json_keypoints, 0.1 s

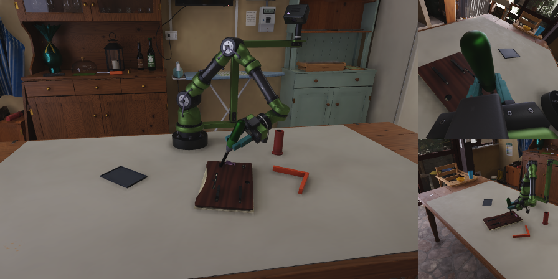R 345 125 134, 25 -88 -41, -79 -43 44, 32. Camera 1257 -93 507, -92 14 -36, 15 99 0
{"arm": {"points": [316.0, 230.6, 183.1, 366.0, 136.6, 122.0, 324.9, 114.2, 145.0]}}

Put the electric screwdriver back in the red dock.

{"arm": {"points": [321.9, 233.7, 186.6, 358.9, 132.0, 133.7, 342.9, 123.4, 143.0]}}
